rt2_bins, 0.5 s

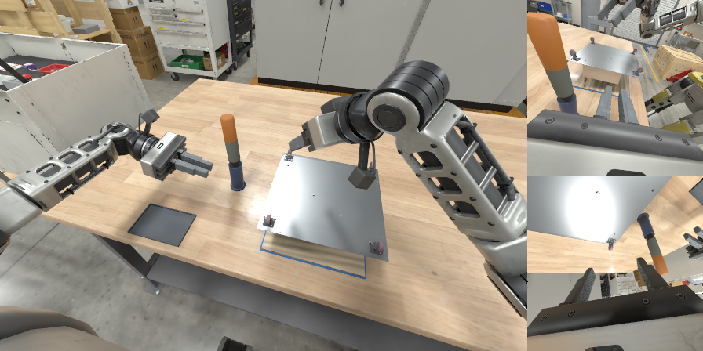R 486 22 243, 53 43 -73, -62 78 0, 75. L 425 249 159, 3 -97 -25, -100 -3 -1, 13. Base. Head 16 46. Camera 118 22 507, 67 19 -72, 27 -96 0

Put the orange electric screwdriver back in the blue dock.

0 130 42 145 129 128 111 82 128 128 128 128 128 128 224 128 128 128 128 128
